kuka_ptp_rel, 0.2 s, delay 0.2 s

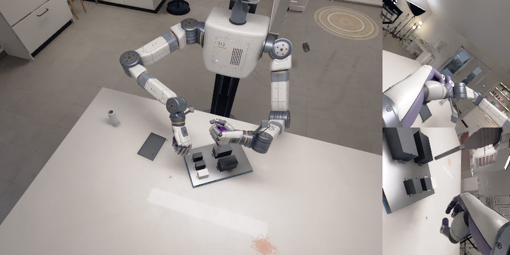R joints 79 39 -88 104 46 -54 5, 622 -102 903, 44 -28 -85, 49 87 -3, 4, tips 18 34 106, 18 61 108, 7 44 74, -10 40 66, -21 39 59. L joints 36 19 -20 94 112 -59 22, 535 12 1086, -48 -88 3, -86 47 -20, 0, tips 36 -66 101, 20 -36 70, 5 -34 71, -9 -29 69, -21 -28 68. Torso joints 651. Base. Camera 1045 80 1784, -54 -16 -83, -30 95 2

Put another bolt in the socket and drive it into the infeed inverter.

R: GRIP(3.4)
L: PTP_REL {A1 -0.27, A2 0.23, A3 0.11, A4 0.65, A5 -0.05, A6 0.13, A7 0.35}
